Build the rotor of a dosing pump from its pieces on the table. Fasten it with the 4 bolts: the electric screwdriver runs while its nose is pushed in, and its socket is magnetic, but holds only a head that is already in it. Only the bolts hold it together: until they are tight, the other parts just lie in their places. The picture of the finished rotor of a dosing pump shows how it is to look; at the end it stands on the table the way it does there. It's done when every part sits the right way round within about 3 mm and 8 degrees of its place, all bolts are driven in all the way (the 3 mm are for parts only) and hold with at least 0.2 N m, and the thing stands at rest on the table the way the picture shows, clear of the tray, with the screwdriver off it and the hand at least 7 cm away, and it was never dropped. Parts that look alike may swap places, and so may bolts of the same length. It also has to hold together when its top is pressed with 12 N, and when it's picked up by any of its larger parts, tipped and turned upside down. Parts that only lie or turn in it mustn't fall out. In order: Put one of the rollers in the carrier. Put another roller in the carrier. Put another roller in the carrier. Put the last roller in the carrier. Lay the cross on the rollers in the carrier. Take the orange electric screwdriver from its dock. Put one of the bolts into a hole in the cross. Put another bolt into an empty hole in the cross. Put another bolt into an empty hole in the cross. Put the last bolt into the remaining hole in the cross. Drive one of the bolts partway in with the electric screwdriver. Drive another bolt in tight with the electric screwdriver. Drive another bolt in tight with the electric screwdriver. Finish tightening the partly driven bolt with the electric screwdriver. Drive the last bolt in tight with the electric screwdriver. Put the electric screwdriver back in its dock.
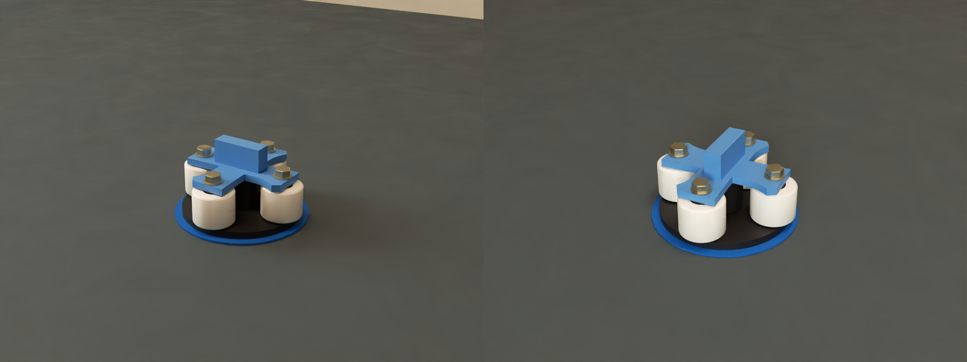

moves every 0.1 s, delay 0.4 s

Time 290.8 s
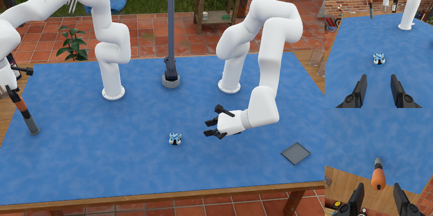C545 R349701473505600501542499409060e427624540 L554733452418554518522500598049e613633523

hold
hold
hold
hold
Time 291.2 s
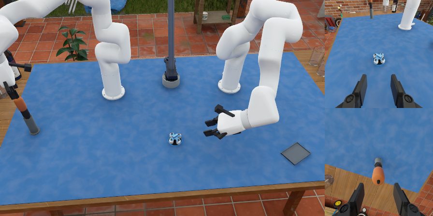C545 R349699473505600501542499409060e427624540 L554733452418554518522500598049e613633523

hold
hold
hold
hold
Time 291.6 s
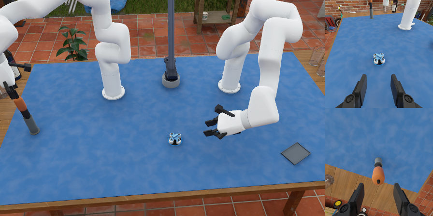C545 R348699473505600502542499409060e427624540 L554733452418554518522500598049e613633523

hold
hold
hold
hold
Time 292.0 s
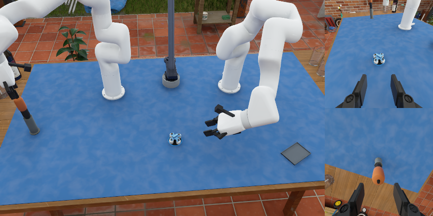C545 R348699473505600502542499409060e427624539 L554733452418554518522500598049e613633523

done
